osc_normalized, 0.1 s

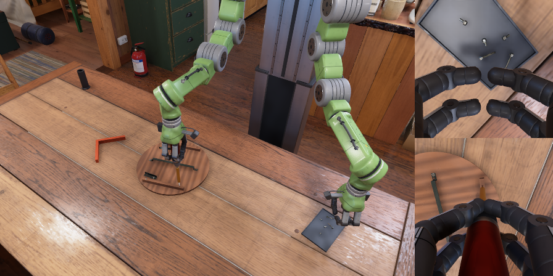R 568 -118 958, 1 2 -100, 97 25 2, 0, tips 20 -5 145, 18 6 145, -18 9 145, -18 -11 146. L 392 441 831, 0 -1 -100, -83 -55 0, 5, tips 18 11 131, 18 -11 131, -18 -10 131, -18 11 130. Base. Camera 1107 384 1710, -61 -42 -68, -56 83 0

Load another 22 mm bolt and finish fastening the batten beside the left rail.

[0.000, 0.001, -0.007, 0.000, 0.000, 0.000, 1.00, 0.000, 0.000, 0.000, 0.000, 0.000, 0.000, 0.000, 0.000, 0.000, 0.000, 0.000, 0.000, 0.000, 0.000, 0.000, 0.000, 0.000, 0.000, 0.92, 0.000, 0.000, 0.000, 0.000, 0.000, 0.000, 0.000, 0.000, 0.000, 0.000, 0.000, 0.000, 0.000, 0.000, 0.000]
